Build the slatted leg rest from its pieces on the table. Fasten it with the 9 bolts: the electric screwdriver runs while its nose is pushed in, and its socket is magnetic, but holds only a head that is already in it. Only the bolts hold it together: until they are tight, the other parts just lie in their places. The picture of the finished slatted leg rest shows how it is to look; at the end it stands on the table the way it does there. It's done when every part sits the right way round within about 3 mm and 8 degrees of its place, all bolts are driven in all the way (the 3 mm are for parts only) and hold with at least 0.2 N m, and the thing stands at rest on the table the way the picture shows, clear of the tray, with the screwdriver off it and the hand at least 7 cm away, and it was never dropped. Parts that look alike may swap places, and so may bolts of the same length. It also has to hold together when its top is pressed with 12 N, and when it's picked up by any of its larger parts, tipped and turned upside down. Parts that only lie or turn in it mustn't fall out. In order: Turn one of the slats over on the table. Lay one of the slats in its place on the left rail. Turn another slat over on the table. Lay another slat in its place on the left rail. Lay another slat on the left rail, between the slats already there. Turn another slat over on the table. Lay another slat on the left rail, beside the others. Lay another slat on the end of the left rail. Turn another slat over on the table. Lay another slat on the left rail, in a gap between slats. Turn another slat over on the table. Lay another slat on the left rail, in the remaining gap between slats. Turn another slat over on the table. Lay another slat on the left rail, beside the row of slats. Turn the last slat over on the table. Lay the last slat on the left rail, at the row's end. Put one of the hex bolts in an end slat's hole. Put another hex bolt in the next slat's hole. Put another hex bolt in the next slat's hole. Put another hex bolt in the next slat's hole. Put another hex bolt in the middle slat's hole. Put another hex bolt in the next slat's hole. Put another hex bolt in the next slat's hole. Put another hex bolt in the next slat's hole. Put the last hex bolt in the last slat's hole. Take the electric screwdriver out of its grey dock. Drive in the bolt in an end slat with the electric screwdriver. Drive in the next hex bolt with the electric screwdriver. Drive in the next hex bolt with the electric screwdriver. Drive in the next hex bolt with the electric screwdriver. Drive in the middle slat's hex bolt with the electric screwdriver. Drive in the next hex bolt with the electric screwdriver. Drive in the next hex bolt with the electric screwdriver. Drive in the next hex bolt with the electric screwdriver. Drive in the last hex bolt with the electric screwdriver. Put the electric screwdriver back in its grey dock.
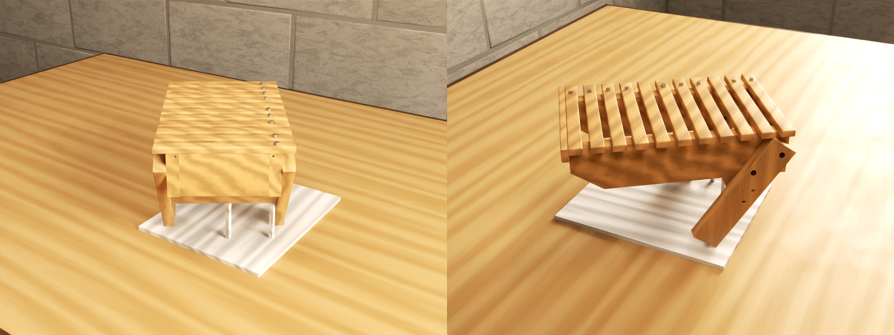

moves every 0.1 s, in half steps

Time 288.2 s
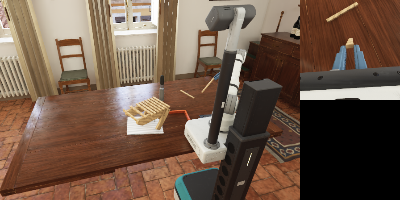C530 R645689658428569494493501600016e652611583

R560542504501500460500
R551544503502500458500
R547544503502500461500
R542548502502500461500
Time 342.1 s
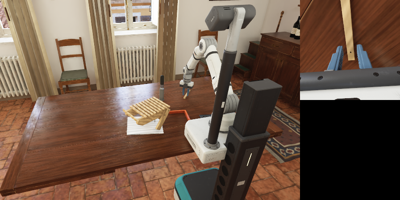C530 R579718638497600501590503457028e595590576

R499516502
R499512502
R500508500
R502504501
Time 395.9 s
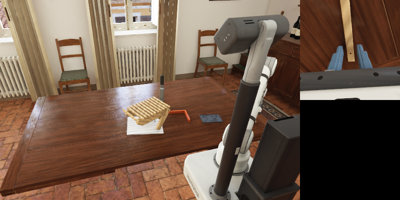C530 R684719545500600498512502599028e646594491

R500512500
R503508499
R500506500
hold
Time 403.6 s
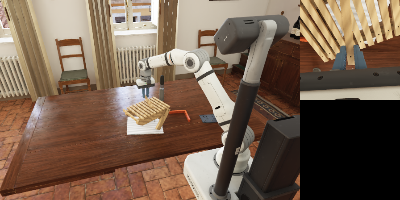C530 R491668541501600506407503462015e553580474

R410490437500472500500
R414494435500472500500
R420494436501472503500
R428496442499474502500
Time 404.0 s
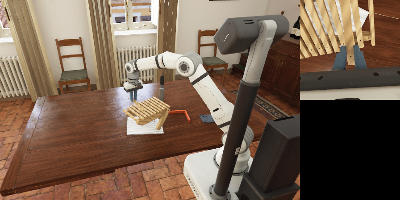C530 R473666527499600506417503444015e545583469

R449512458500482500500
R468530476500490500500
R487534491
R497526498
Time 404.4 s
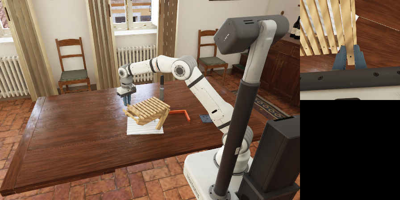C530 R465671521499600506423503437015e540586467

hold
R502504501
hold
R500500500
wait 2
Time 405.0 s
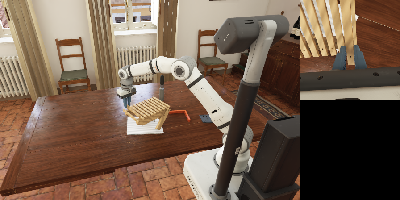C530 R465673521499600506422503437015e539587468

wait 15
R501504498
R503512499498500499500
R504520498495500497500
R505526496495500497500
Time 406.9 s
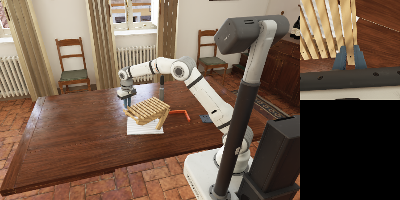C530 R465675521500600505422503437015e539588468

R505526496496500495500
R504520498
R500516500497500498500
R498510499
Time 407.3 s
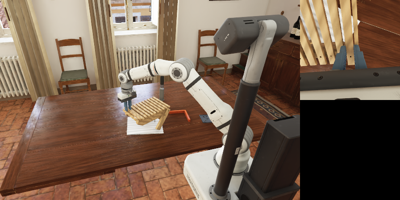C530 R466680520502600502423503437015e537590470

R497504498500500500500
R497498498505500503500
R498498499507500504500
R501498498506500506500
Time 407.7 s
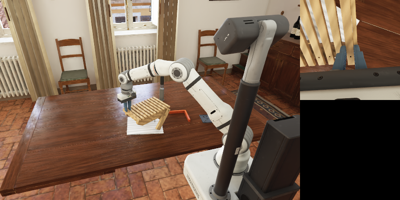C530 R465680520501600504423503437015e538589469

R502500501504500505500
R502500501503500502500
hold
hold
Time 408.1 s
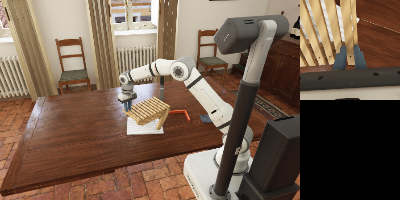C530 R466680520499600506422503437015e539588468

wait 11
R500500500500498500515
R500500500500498500505
hold
hold
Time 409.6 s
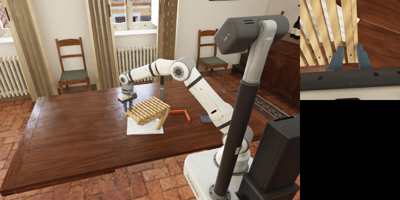C530 R466680520498600506423503437023e539588468

hold
hold
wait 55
R500492500
R500480500500502500490
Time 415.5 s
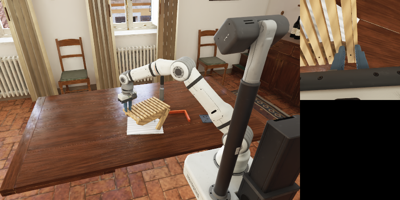C530 R466680520499600506423503436020e539588468

R519470503502504501500
R550470508502510501500
R583478513503514502500
R603490516503518502500
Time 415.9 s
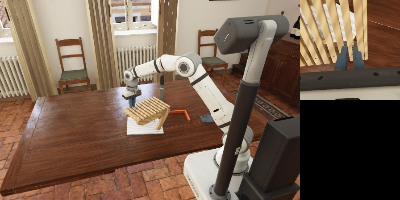C530 R475675522498600508419503442010e546580466

R611496517503520502500
R612496520503520502500
R612498520504520501500
R612500520504520501500
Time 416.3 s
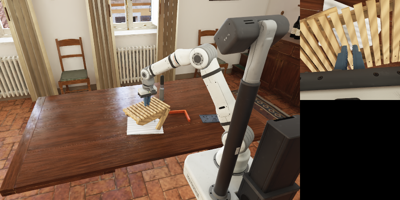C530 R499674526497599511411503454010e560571464

R612502520504520501500
R613502519503520499500
R611500515503520499500
R610496512504520501500
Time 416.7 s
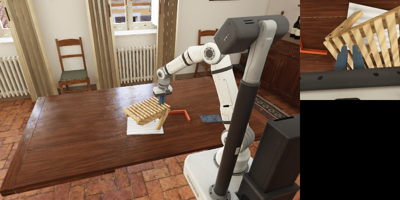C530 R522674530498599514405503468010e573565461

R610494512504520501500
R610494516504520501500
R612498520506520499500
R616502521506520499500
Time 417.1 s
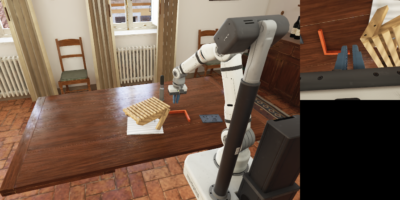C530 R546674533499598518402502482010e583561457

R617502519503520499500
R615502520503520499500
R611500517506520499500
R611500515506520499500
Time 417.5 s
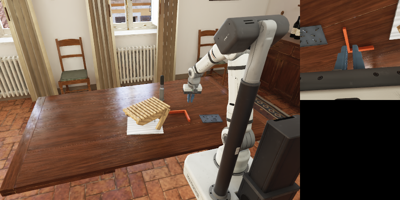C530 R570674537501598520400502497010e592559455

R612498513504520498500
R614498517504520498500
R610496516504518498500
R605496513504518498500
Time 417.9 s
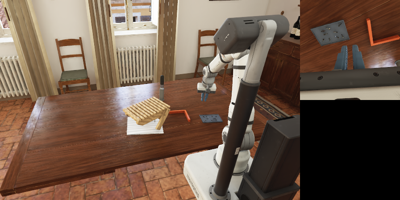C530 R594674540505597523401502512010e598558454

R590496513504516498500
R573498513504514498500
R554498513504510498500
R535500509501506498500
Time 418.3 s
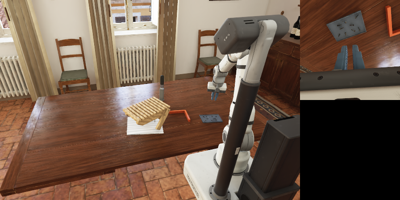C530 R610673543508597525402502522010e602558455

R517500504
R506500502501502498500
hold
R500500500500500500500
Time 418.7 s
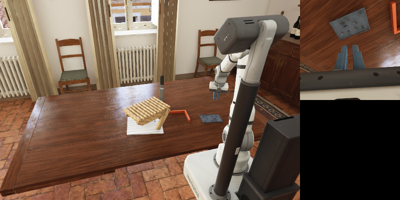C530 R612673543509596525403503523010e603559455

R500500500
hold
hold
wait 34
R501504503503502499500
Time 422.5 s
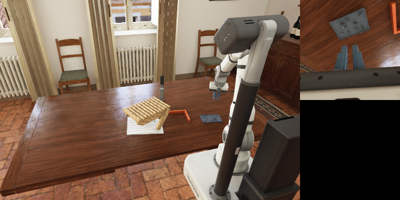C530 R612673543509597525403503523010e603559455

R503510507507504497500
R508522513512510496500
R512532518518514495500
R513532521519514493500
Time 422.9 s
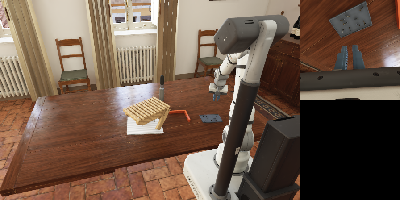C530 R614678546513594532405503530010e603559458

R510524517519512493500
R508518513516510494500
R508512510512508496500
R506508509511508495500
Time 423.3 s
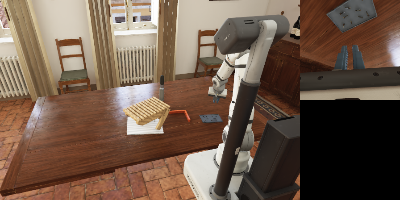C530 R616682549519589541407503537010e602561461

R504506508509508497500
R506504506509508497500
R507504507509508497500
R507502507509506494500
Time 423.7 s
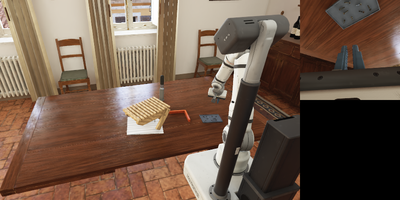C530 R617683551524586546409503542010e602561463

R506500509509506494500
R509498508511508495500
R512498511511510495500
R511500512514510493500
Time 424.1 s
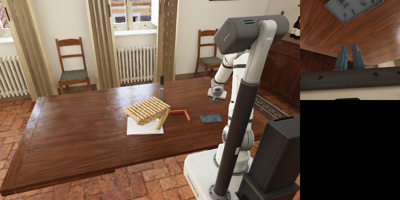C530 R619683553530581550412503548010e601562464

R511504512516512491500
R511514512516514491500
R513528516517514490500
R517554518518514488500
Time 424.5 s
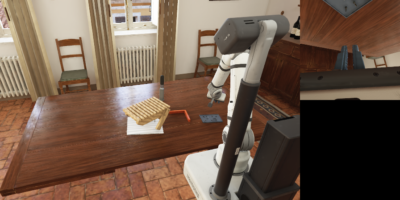C530 R622686555540573556417503556010e600565471

R518576517518514488500
R516590516518514488500
R516592516518514488500
R511582512514510490500
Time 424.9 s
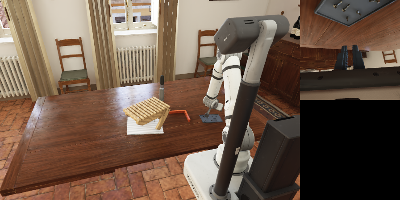C530 R626704559552561559424503564010e597579492

R506568509507506493500
R503548502502504497500
R502530501501502498500
R501514498
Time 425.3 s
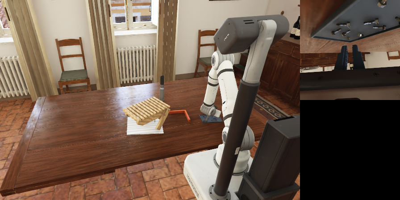C530 R626715561556557560426503567010e595590502

hold
hold
hold
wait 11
R498502499
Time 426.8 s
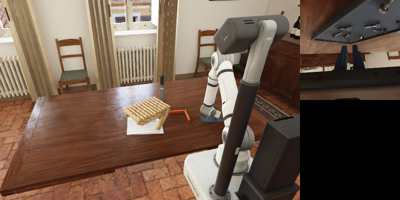C530 R626716560556557560426503567010e595590503

R499504497
R498508496
R499508497
R499508497
